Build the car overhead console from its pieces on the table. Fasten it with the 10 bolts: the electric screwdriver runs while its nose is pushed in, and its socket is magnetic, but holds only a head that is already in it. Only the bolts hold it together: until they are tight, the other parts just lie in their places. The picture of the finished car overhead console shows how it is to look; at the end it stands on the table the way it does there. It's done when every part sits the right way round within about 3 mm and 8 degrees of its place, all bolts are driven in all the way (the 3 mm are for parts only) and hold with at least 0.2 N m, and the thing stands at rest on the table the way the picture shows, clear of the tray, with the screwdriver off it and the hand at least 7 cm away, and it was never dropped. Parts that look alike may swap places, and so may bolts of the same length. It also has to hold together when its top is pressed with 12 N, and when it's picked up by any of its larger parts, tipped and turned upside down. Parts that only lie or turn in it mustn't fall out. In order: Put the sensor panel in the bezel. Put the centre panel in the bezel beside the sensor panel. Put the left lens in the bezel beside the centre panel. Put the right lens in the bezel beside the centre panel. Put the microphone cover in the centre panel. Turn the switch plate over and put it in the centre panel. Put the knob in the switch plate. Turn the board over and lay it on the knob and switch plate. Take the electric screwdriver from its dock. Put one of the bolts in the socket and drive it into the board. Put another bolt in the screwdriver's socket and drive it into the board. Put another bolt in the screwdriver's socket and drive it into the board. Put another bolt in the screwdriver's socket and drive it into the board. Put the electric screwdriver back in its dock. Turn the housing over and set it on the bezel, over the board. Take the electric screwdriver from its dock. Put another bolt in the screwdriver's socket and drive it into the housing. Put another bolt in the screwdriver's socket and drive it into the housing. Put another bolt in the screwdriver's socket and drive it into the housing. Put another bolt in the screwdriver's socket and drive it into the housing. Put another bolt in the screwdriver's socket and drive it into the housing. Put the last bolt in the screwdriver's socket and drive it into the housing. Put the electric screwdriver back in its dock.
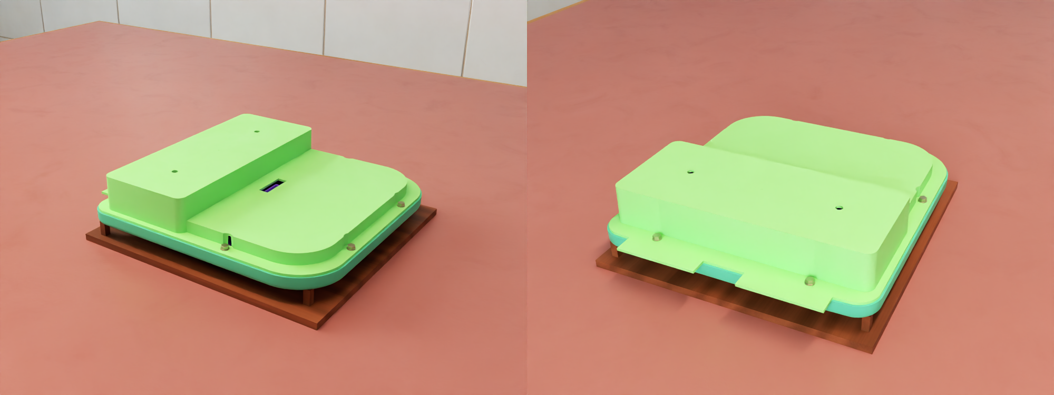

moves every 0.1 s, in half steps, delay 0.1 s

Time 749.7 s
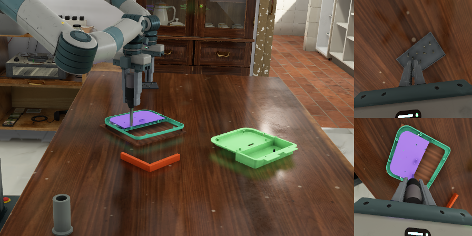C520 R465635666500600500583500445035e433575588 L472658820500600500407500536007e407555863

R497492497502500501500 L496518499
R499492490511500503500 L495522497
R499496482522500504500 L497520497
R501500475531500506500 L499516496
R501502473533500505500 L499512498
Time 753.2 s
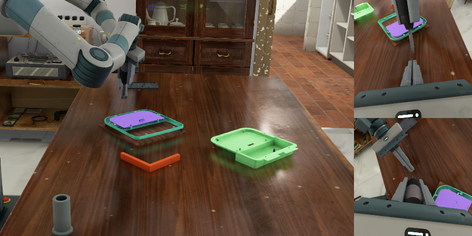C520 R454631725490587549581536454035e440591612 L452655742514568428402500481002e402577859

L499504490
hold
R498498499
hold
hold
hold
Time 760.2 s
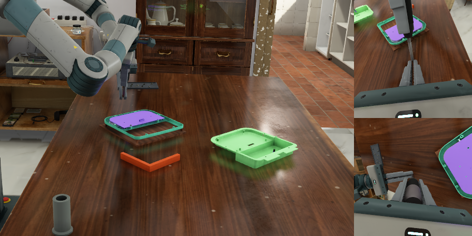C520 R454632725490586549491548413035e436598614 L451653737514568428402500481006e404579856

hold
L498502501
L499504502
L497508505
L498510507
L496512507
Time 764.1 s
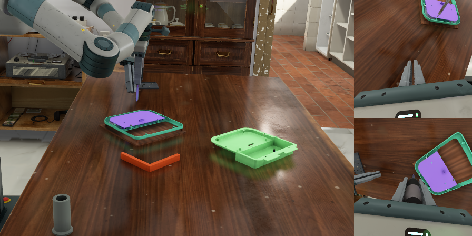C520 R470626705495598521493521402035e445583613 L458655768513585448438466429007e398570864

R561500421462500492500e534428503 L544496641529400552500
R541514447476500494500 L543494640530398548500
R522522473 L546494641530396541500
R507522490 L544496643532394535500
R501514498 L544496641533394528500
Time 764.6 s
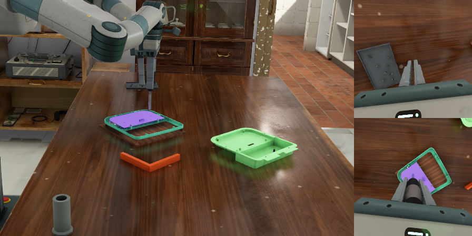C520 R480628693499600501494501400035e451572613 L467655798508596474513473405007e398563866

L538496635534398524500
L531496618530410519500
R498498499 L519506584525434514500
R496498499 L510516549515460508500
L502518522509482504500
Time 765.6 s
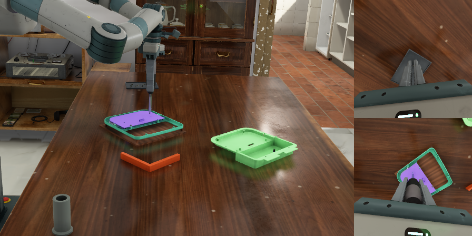C520 R480630693500600501494501400035e450573614 L474658825500600499575499434007e403562864

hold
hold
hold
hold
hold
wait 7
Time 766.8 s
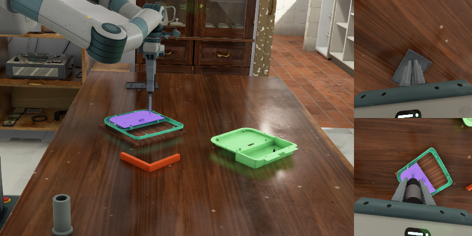C520 R480630693500600501494501400035e450573614 L474658825500600499575499434007e403563864

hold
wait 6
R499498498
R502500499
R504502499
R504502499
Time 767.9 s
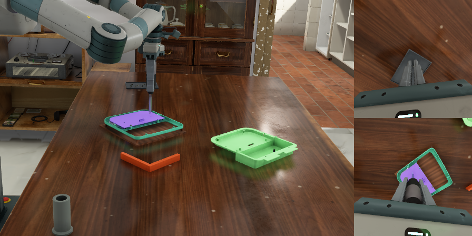C520 R481630693500600501494501400035e450573614 L474658825500600499575499434007e403563864

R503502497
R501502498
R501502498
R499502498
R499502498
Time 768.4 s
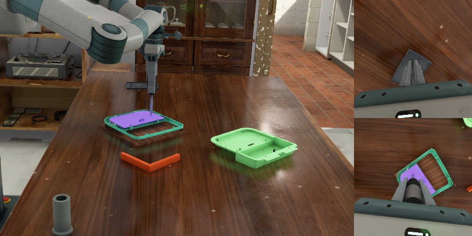C520 R482631693500600501494501400035e450573614 L474658825500600499575499434007e403563864

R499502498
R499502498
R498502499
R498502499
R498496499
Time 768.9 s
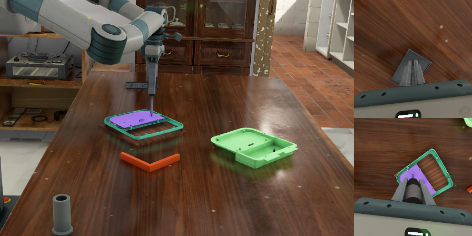C520 R482632693500600501494501400035e450574614 L474658825500600499575499434007e403562864

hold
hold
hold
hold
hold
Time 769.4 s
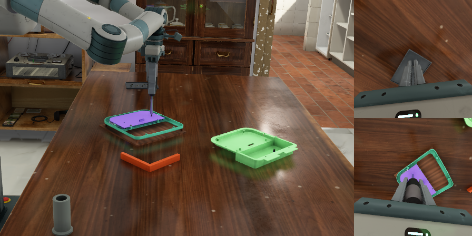C520 R482632693500600501494501400035e450574614 L474658825500600499575499434007e403563864

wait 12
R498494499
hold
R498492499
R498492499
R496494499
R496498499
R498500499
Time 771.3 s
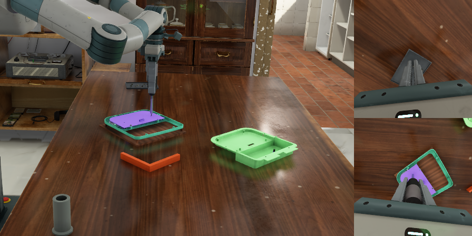C520 R482632693500600501494501400035e450574614 L474658825500600499575499434007e403563864

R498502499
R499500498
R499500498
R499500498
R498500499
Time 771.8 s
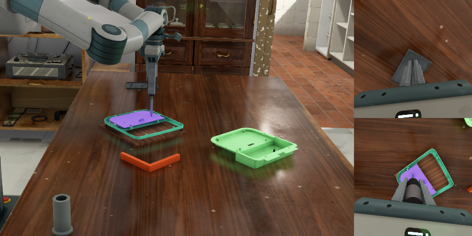C520 R482632693500600501494501400035e450574614 L474658825500600499575499434007e403563864

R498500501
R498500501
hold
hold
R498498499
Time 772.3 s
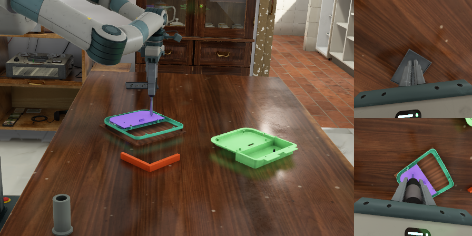C520 R482633693499600500494500400035e450574615 L474658825500600499575499434007e403563864

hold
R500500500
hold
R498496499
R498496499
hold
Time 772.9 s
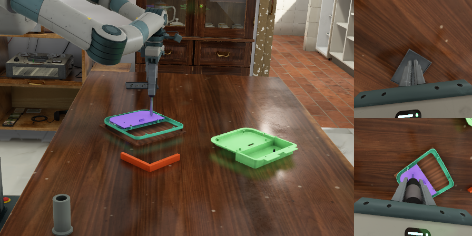C520 R482633693499600500494500400035e450574615 L474658825500600499575499434007e403562864

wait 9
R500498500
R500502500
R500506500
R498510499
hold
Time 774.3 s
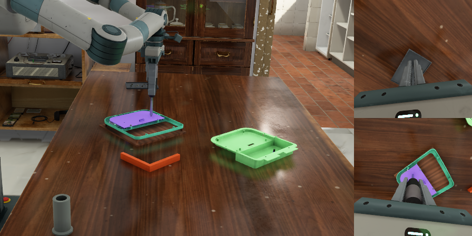C520 R482634693499600500494500400035e450574615 L474658825500600499575499434007e403562864

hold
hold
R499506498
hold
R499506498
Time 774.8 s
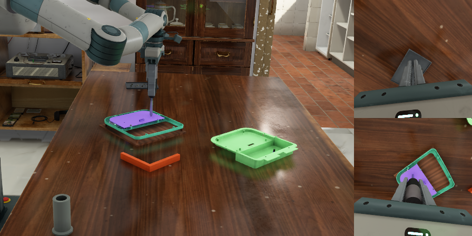C520 R482634693499600500494500400035e450575615 L474658825500600499575499434007e403563864

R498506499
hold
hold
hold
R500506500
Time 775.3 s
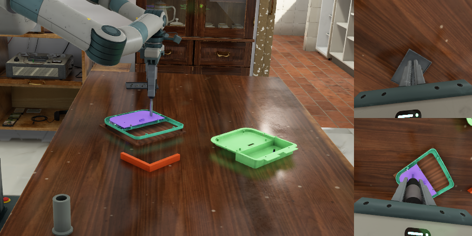C520 R482635693499600500495500400035e450575615 L474658825500600499575499434007e403563864

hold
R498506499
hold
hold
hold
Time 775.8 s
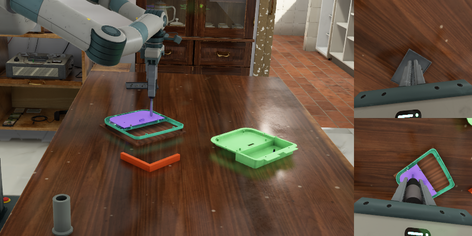C520 R482635693499600500494500400035e450575615 L474658825500600499575499434007e403563864

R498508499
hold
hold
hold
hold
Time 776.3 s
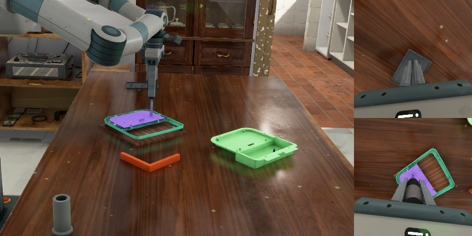C520 R482635693499600500494500400035e450575615 L474658825500600499575499434007e403563864

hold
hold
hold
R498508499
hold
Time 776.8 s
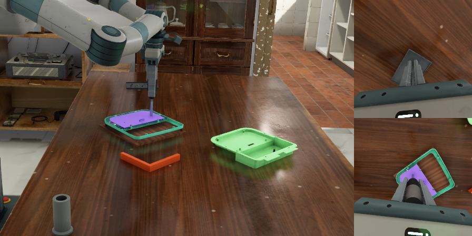C520 R482635693499600500494500400035e450575615 L474658825500600499575499434007e403563864

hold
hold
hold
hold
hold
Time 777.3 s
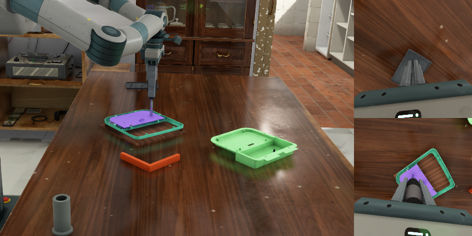C520 R482635693499600500494500400035e450575615 L474658825500600499575499434007e403563864

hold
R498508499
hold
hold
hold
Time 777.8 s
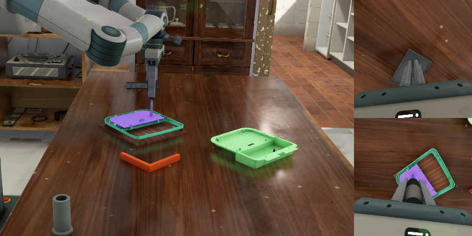C520 R482635693499600500494500400035e450575615 L474658825500600499575499434007e403563864

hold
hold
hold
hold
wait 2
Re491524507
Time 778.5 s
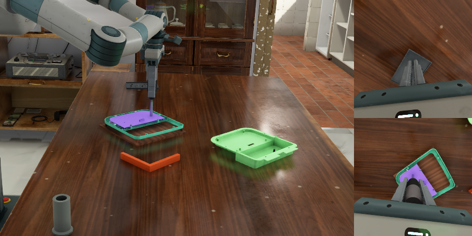C520 R482636693499600500494500400035e450575615 L474658825500600499575499434007e403563864

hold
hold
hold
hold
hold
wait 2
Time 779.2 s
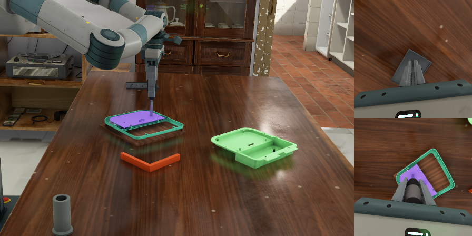C520 R482635693499600500494500400035e449578616 L474658825500600499575499434007e403563864

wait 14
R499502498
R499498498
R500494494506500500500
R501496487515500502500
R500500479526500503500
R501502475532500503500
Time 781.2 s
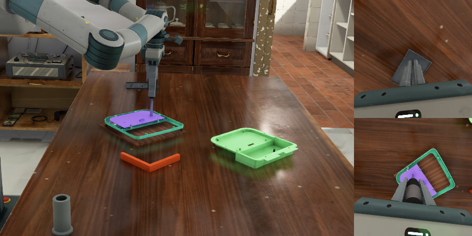C520 R482635692498600504494504400035e448578614 L474658825500600499575499434007e403563864

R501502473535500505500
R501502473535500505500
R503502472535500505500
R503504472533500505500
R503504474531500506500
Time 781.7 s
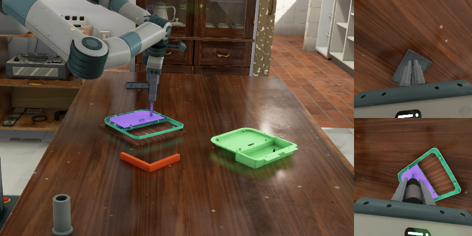C520 R483635687494595530494529405035e439581600 L474658825500600499575499434007e403563864

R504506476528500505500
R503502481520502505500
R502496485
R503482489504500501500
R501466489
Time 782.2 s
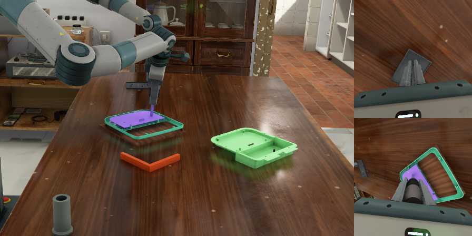C520 R484636683491589545491544411035e432584592 L474658824500600499575499434007e403562864

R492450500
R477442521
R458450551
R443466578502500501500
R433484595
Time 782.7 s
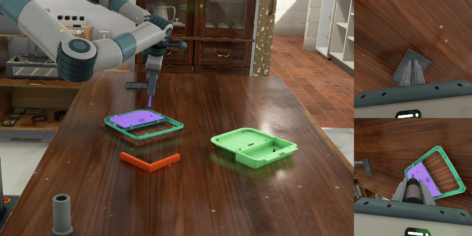C520 R480627687491589545492545411035e433581591 L474658824500600499575499434007e403562864

R429492601504500501500
R425494602504500501500
R422494599504500501500
R422490599504500501500
R424486598504500501500
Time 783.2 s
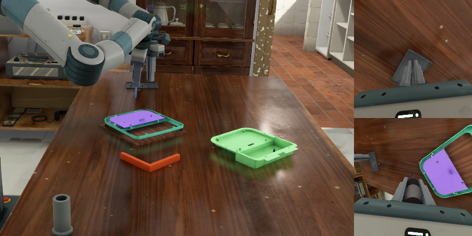C520 R465626708490588547491546412035e436586600 L474658825500600499575499434007e403563864

R434494589
R446508575502500501500
R464520556
R479528537
R491524521502500499500
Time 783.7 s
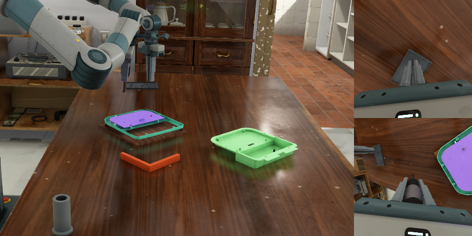C520 R454627725490587548491548412035e439592613 L474658825500600499575499434007e403563864

R496516509
R497508503
R496504499
hold
R498500499
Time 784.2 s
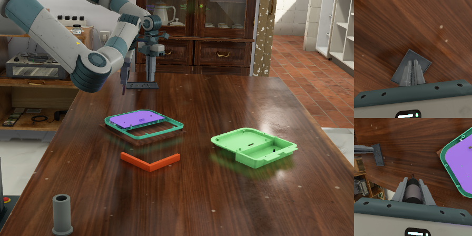C520 R453631727490587549491548413035e438595615 L474658825500600499575499434007e403563864

R498498499
hold
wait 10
L498496499
L495484497500502500500
L488472495500506500503
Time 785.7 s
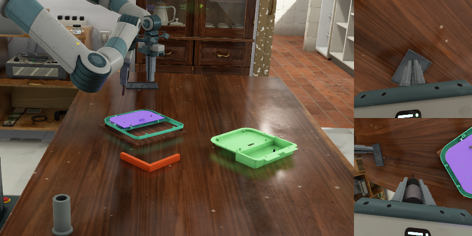C520 R453631727490587549491548413035e438595615 L474658825500600499575499434007e403563864

L467472486500518500500
L445482480500528500500
L443500481500528500500
L459514488500520500500
L479518493
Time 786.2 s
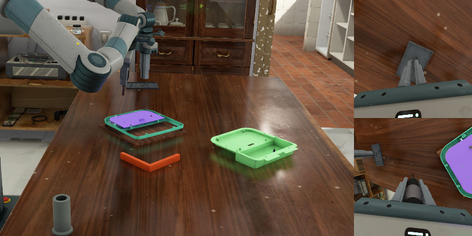C520 R453631727490587549491548413035e438595615 L466655822500600499565499424010e399560867

L493514496500504500500
L497506497
hold
L495500497
hold
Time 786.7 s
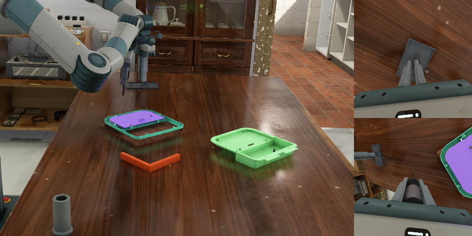C520 R453631727490587549491548413035e438595615 L465658822500600499563499422010e398561867

hold
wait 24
L498504499
L498514499
L497522497
L499522496
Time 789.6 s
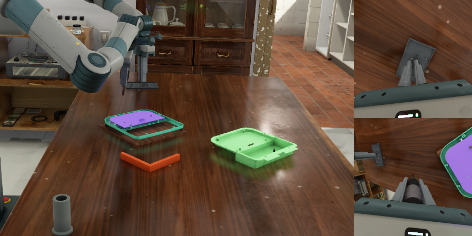C520 R453631727490587549491548413035e438595615 L465659822500600499563499422010e398562867

L499518496
L499512498
L498508499
hold
hold
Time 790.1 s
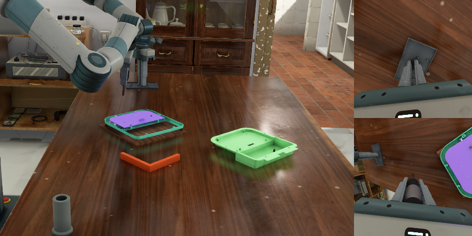C520 R453631727490587549491548413035e438595615 L465663821500600499563499422010e398564866

hold
L497500497500500500503
L497500497500500500503
L497500497500500500497
hold
L499500496
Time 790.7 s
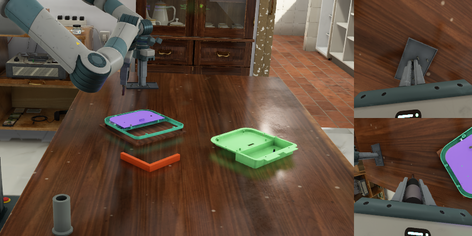C520 R453631727490587549491548413035e438595615 L465663821500600499563499422006e398564866

hold
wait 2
L499500496500502500497
hold
hold
L499500496500500500497
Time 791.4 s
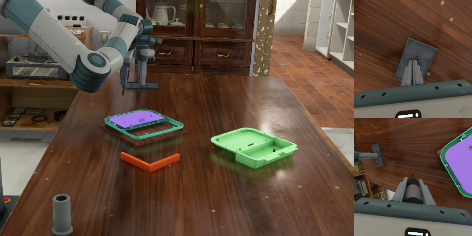C520 R453631727490587549491548413035e438595615 L465663821500600500562500422002e398564866

hold
hold
L499490496
L498472494498502499500
L495458476492516494500
L490458443486542487500
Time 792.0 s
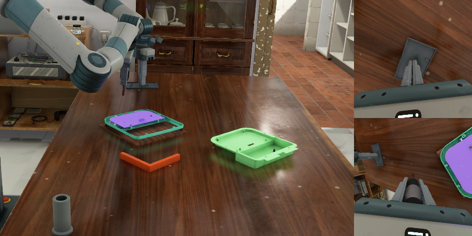C520 R453631727490587549491548413035e438595615 L465661821501600499562499421002e398564866

L484470405478568481500
L478484375473588476500e491498505
L474490364467598472500
L471492361467602470500
L471492359468602465500
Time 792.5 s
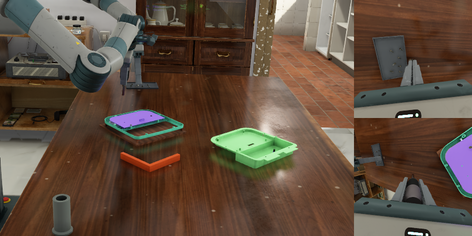C520 R453631727490587549491548413035e438595615 L462656800510597480512478403002e395562868

L468494357468600461500
L470494357470598452500
L471496359472594445500e509530487
L471492361475590439500
L470490361473588435500
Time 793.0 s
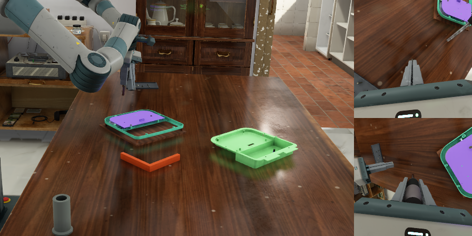C520 R453631727490587549491548413035e438595615 L456656771515586452439469427002e395567866

L472486362473584435500
L476486370475576439500e533534468
L482492391480560452500
L488502418487538468500
L494508448493520483500
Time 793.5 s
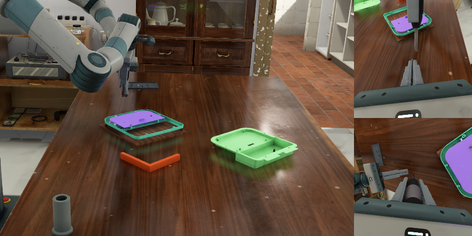C520 R453631727490587549491548413035e438595615 L452654745516570430404496474002e400574861

L496508472
L498504486499504496500
hold
hold
L499500498
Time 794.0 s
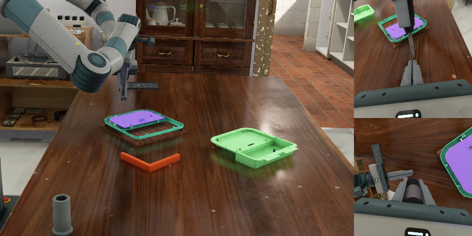C520 R453631727490587549491548413035e438595615 L452655740515567428402500480002e403577858

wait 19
L495494495
L490490493
L489486491
L492484492
hold
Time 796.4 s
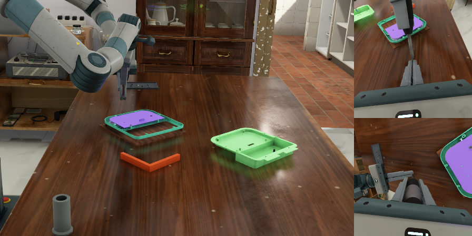C520 R453631727490587549491548413035e438595615 L451655740515567428402500480002e403577858

L495492495
L499496496
L503498495
L503496497
L502494499
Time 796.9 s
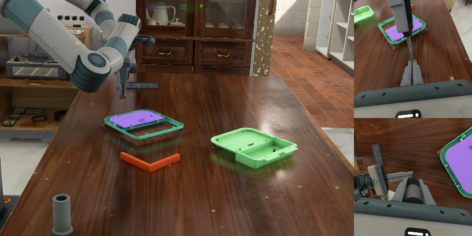C520 R453631727490587549491548413035e438595615 L451653739515567428402500480002e403577858

L498494501
L495494497
L496496495
L500498494
L503496495
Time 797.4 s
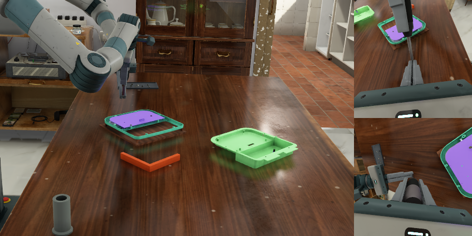C520 R453631727490586549491549413035e438595615 L451653739515568428402500480002e403577858

R498500501500498500500 L502494499
R496498501502484493500
R496498501503466482500 L498494499
R496500499503452474500
R496500499504444470500
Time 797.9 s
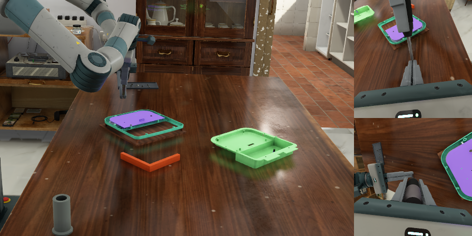C520 R454631727490587549499549413035e438595615 L451653739515568428402500480002e403577858

R496500499506442469500 L499496496
R496500501506442469500
R496500501506442469500
R496500501506442469500
R496500501506442469500
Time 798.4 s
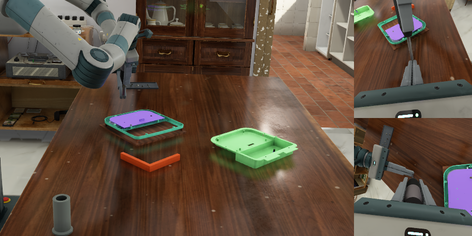C520 R453631727490587549544548424035e440591614 L451653739515568428402500480001e403577858

R496498499506442469500
R496498499505440467500
R496498499506442469500
R496500499503464482500e510486497
R498500499501492498500 L499494496
